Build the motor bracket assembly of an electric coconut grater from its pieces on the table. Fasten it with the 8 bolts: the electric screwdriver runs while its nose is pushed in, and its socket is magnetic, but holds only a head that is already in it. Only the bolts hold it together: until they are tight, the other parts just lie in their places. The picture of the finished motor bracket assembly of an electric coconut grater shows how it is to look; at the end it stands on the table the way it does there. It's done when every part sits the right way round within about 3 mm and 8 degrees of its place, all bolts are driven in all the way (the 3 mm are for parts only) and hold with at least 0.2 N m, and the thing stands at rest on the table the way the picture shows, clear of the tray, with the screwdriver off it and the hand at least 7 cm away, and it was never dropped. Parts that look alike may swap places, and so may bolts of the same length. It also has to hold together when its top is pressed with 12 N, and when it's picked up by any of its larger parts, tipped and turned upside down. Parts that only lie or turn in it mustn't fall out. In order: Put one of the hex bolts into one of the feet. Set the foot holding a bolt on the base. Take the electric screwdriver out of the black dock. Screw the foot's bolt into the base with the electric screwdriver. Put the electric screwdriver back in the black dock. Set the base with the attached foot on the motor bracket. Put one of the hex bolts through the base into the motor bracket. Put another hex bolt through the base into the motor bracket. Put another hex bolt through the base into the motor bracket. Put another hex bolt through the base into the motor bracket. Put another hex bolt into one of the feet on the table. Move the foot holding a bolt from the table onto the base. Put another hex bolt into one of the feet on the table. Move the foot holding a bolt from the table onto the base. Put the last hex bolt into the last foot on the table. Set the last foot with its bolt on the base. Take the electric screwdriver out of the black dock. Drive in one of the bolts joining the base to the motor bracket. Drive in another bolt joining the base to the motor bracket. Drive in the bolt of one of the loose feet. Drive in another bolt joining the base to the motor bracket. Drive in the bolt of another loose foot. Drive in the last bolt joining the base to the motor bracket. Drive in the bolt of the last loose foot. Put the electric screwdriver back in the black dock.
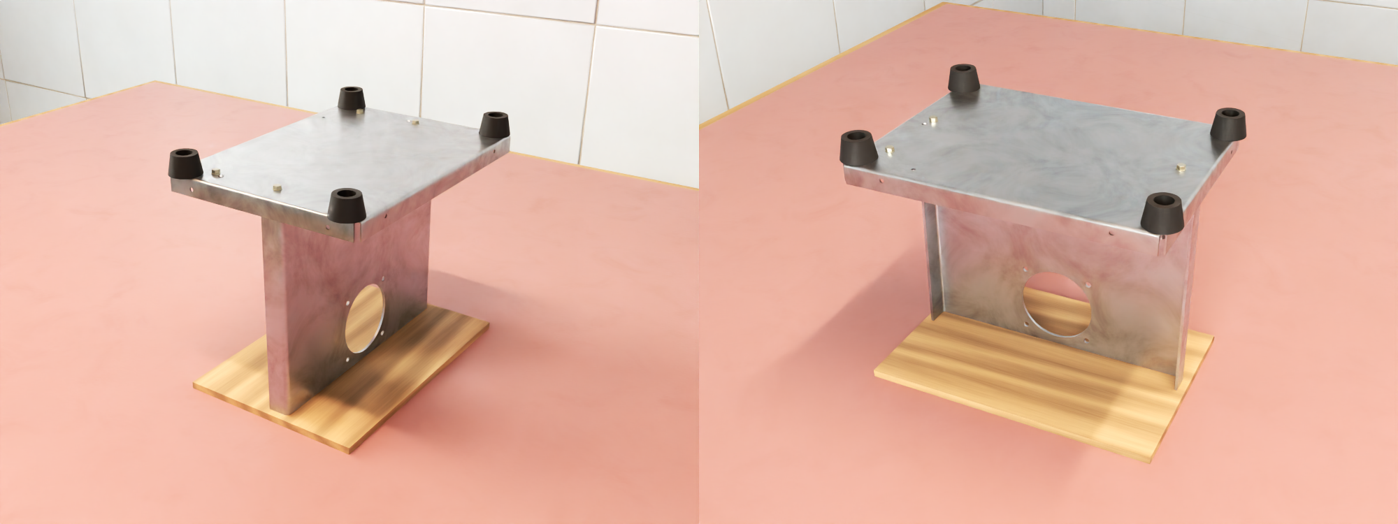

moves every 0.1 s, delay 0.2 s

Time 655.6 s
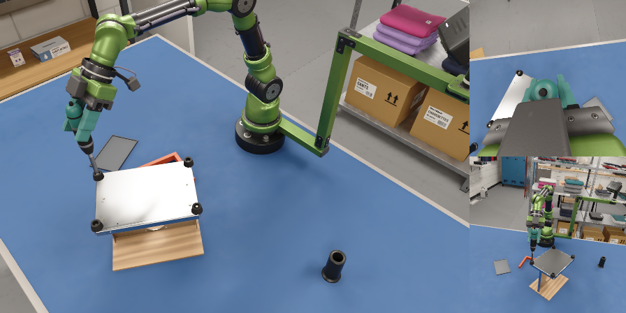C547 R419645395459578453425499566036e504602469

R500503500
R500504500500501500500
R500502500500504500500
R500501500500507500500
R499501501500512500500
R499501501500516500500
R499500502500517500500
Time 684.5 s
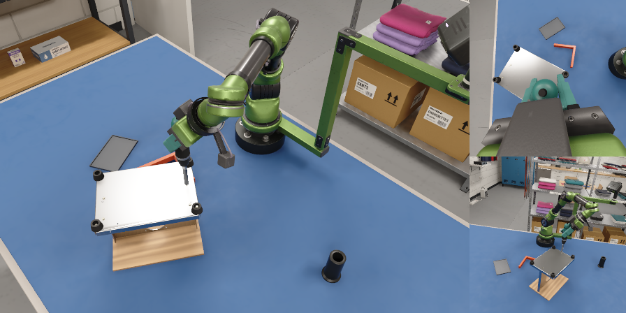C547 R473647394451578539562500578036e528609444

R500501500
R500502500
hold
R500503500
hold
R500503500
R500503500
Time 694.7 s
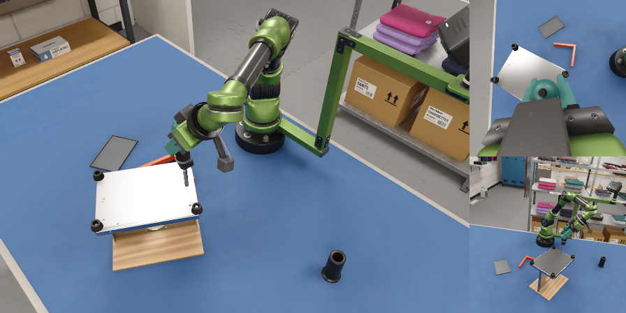C547 R473650394452578539563500578036e528609444

R501497500
R501490499500498500500
R501485498500495500500
R502482495500491499500
R502488491500487500500
R503493488500483500500e498494511
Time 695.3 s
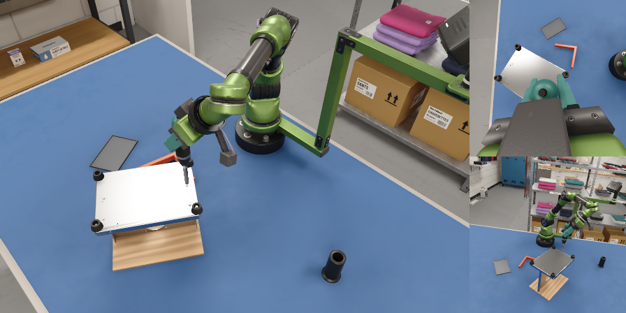C547 R474644393449579534555499584036e528608445

R504496488500482500500
R504496487500482500500e496493513
R505496484500482500500
R505496483500482500500
R507497482500481500500
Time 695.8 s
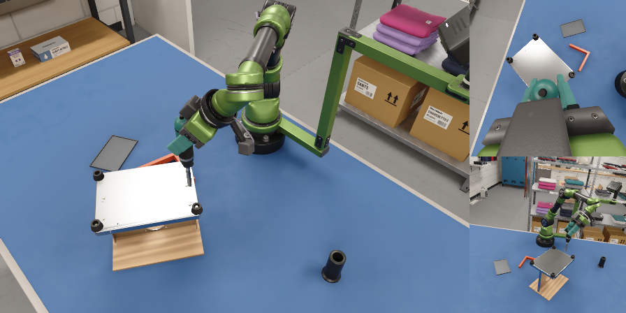C547 R476642385440578516525499597036e527605451

R508497480500483500500
R509496478500486499500
R507498481500490500500
R504500488499495500500
R502501494499498500500
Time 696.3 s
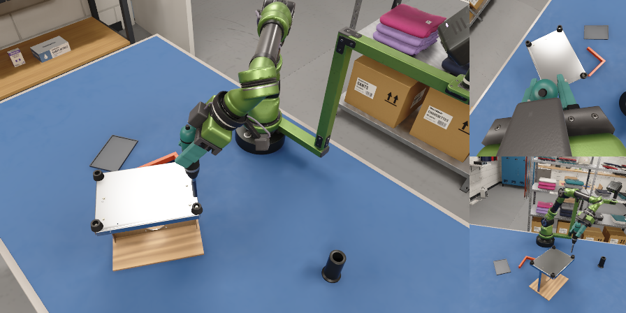C547 R479641375438579501500499600036e527605451

R501500498
hold
R500500500
hold
hold
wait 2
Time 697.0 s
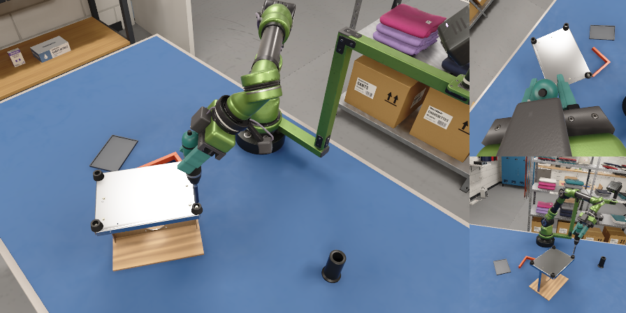C547 R480641374438579499499500600036e527605451

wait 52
R500500500500499500500
R500502499500497500500
R500504499500496500500
R500506499500495500500
R500505499500495500500
R500504499500496500500
hold
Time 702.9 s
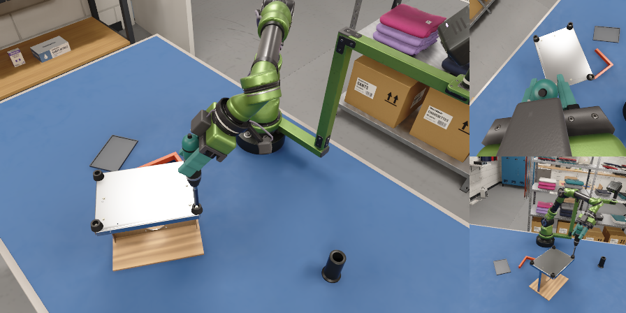C547 R480644374438579494491500600036e527604453

hold
hold
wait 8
R500501500
R500504500
R500505500
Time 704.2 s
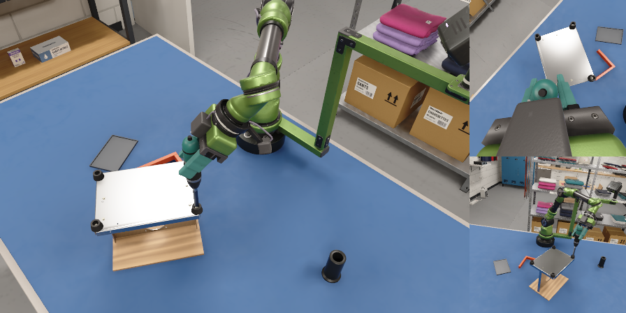C547 R480645374439579494490500599036e527604454

R500503500
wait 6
R500501500
hold
R500503500
R500504500
R500504500
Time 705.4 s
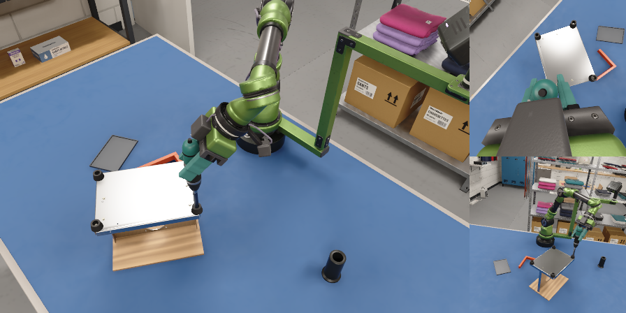C547 R480646373439579494490500599036e527604454

R500504500
R500504500
R500504500
hold
R500504500
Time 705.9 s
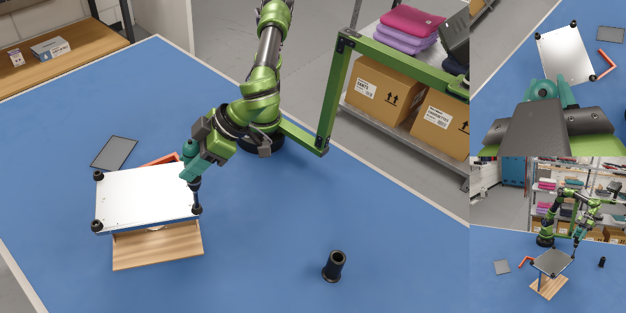C547 R480647373439579494490500599036e527604454

hold
R500504500
R500504500
hold
R500505500
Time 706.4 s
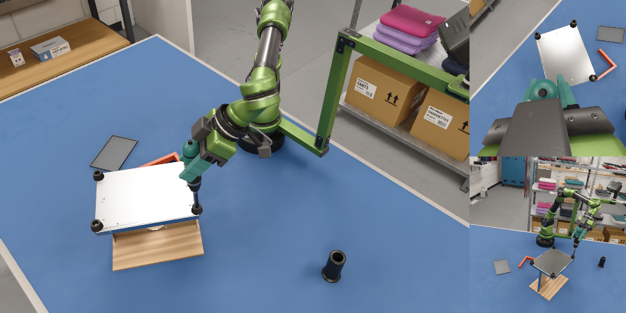C547 R480647373439579494490500599036e527604454

hold
hold
hold
R500505500
hold
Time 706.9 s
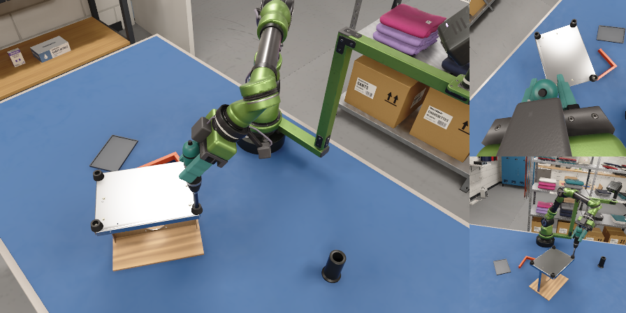C547 R480647373438579494490500599036e527604454

hold
R500505500
hold
hold
R500505500
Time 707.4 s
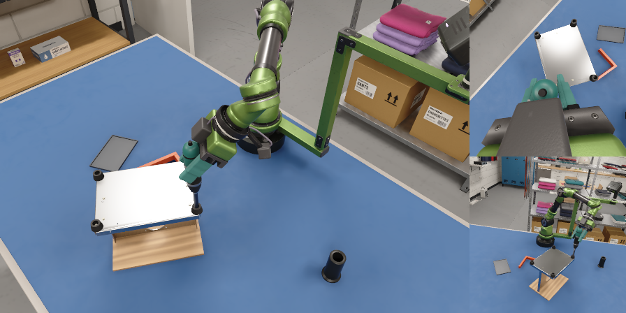C547 R480648373438579494490500599036e527604454

hold
R500505500
hold
R500505500
hold
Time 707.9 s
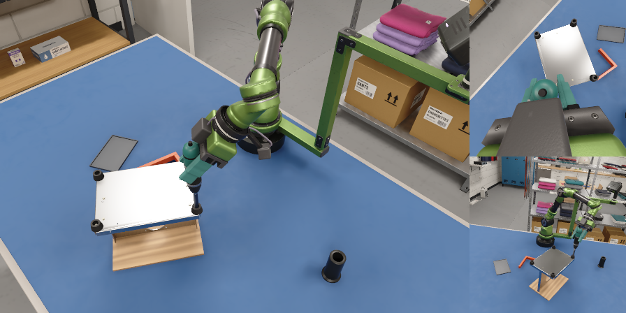C547 R480648373438579494490500599036e527604454

R500506500
hold
hold
hold
R500506500
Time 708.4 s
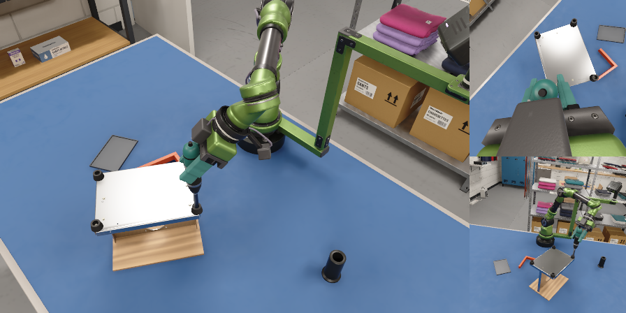C547 R480648373438579494490500599036e527604454

hold
hold
R500506500
hold
hold
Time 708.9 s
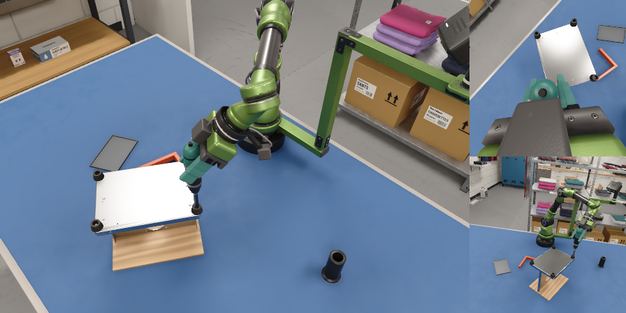C547 R480648373438579494490500599036e527604454

hold
hold
hold
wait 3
Re494500499
hold
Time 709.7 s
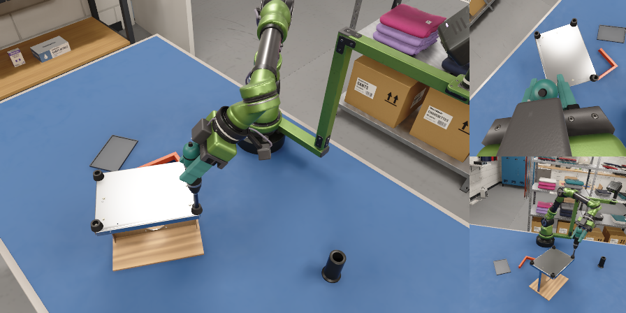C547 R480648373438579494490500599036e527604454

hold
hold
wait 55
R500504500
R500499500
R501493499
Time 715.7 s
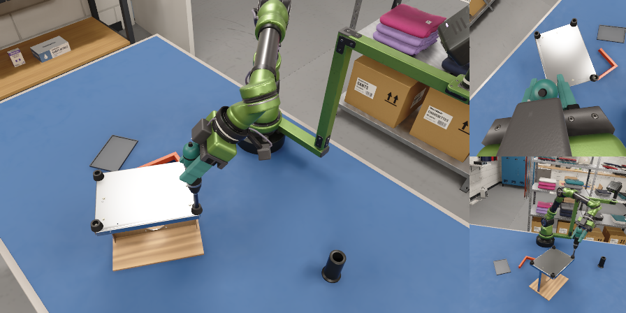C547 R480648373438579494490500599036e525604454

R507488499501499500500
R515484498500496500500
R527491496500493499500
R536502494500491499500
R545510493500488500500
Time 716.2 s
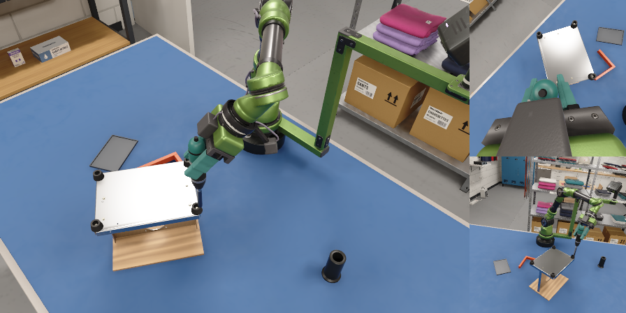C547 R488644372439579490483499599036e526604455

R551513491500486500500
R554515489500486499500e504499503
R554515488500485499500
R552515488500485500500e503502496
R554514487500484500500
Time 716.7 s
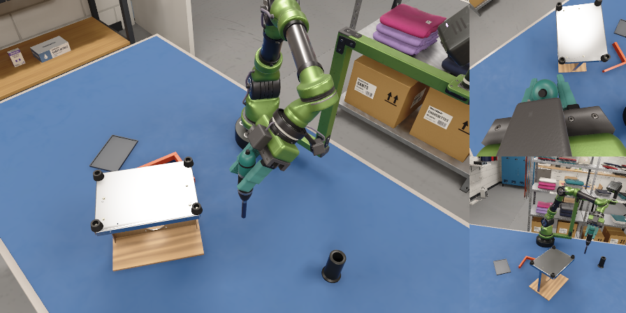C547 R515652367444579475458499591036e530603457

R552514488500484500500e503504492
R553514489500484499500
R552514488500484499500e504505488
R554514488500483500500
R551512489500483500500e505508485
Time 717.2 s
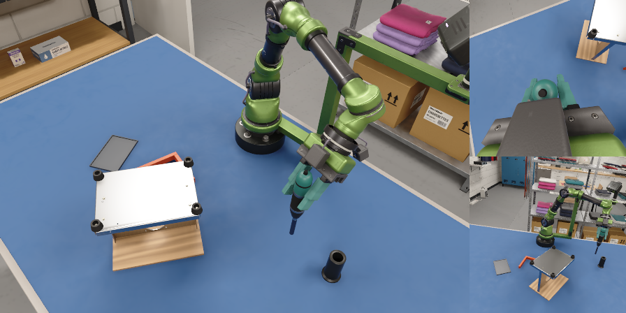C547 R543660361454579460434500575036e532605453

R549512492500484500500e503508485
R537513494500488500500
R526516496500491499500
R513520497500495499500e499505492
R504525499
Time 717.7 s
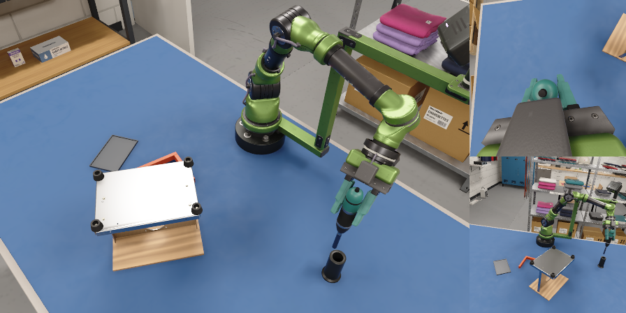C547 R563668357465579450418500558036e535609446

R500529500
R500530500
R500531501
R500529501
R499523501
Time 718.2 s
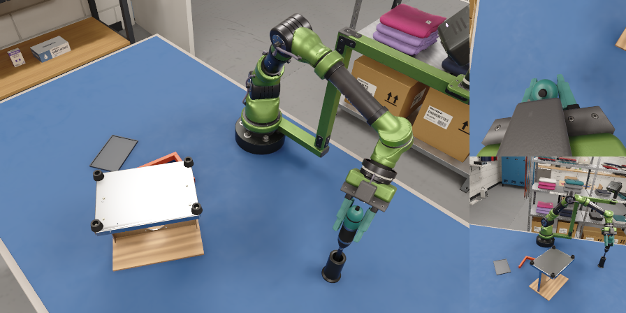C547 R564682357465579450418500557036e535612441

R500515501
R500507500
hold
hold
hold
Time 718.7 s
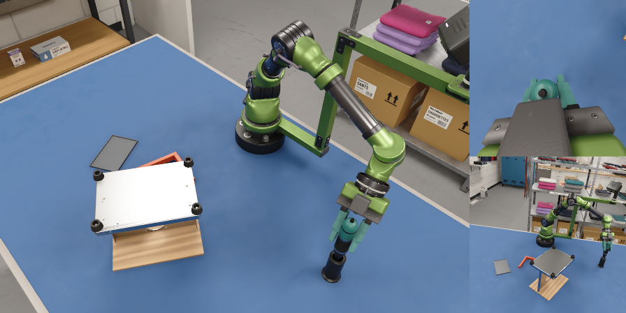C547 R564689357465579450418500557036e536614439

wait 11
R501501501499500500500
R501504501
R501507500
R500508500
R500508500
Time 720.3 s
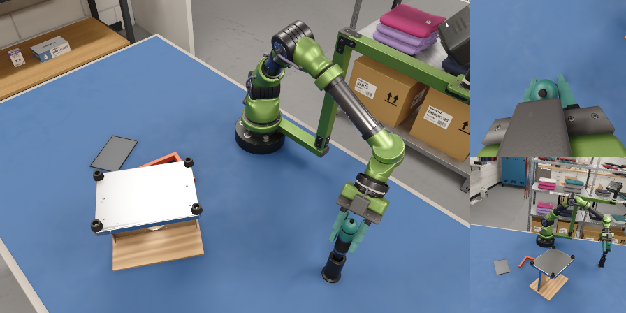C547 R564692357465579450418500557036e536614439

R500507500
R501505500
hold
hold
R500499500500500499500
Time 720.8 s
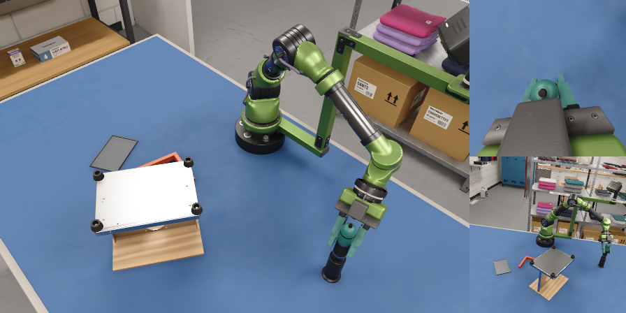C547 R564695357465579449418500557036e537615437

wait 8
R500500500500500500526
hold
hold
hold
hold
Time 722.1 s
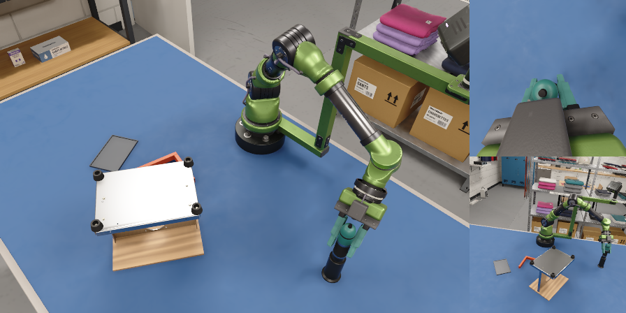C547 R564695357465579449418501557042e536615437

hold
hold
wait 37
R501499501
R502497502
R504491506
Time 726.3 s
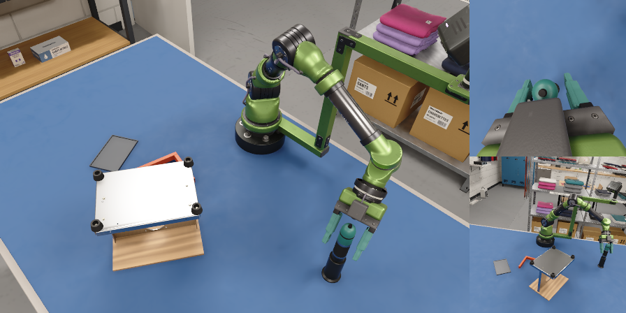C547 R564694358465579450418501557062e536615437

R507483510
R510478514
R510476515e496492511
R509479514
R505485510
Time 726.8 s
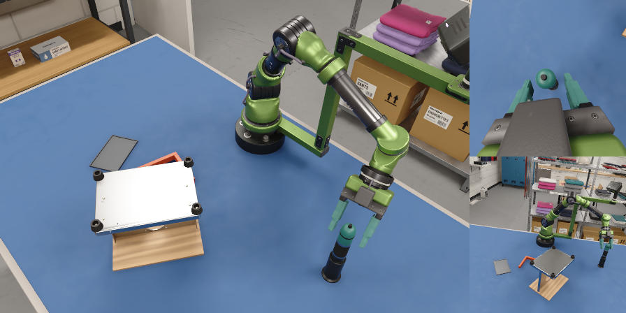C547 R568684364465579449418501557062e536611442

R504491506e498498503
hold
R500499500
hold
hold
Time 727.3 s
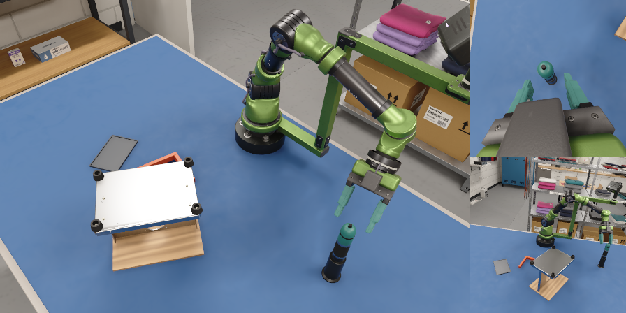C547 R570681366465579449418501557062e535610444

hold
hold
hold
hold
hold
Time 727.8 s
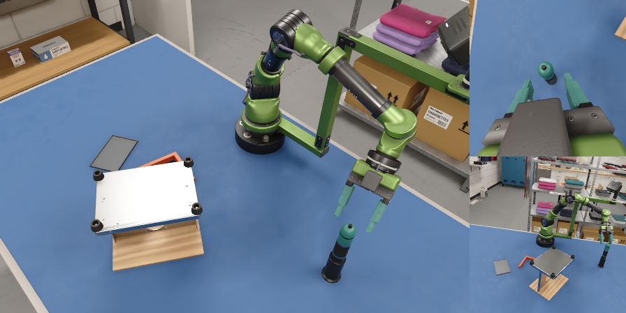C547 R569681366465579450418501557062e535610444

hold
hold
hold
hold
hold
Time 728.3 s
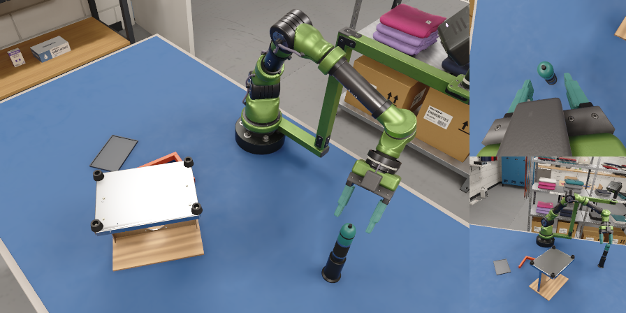C547 R569681366465579450418501557062e535610444

done
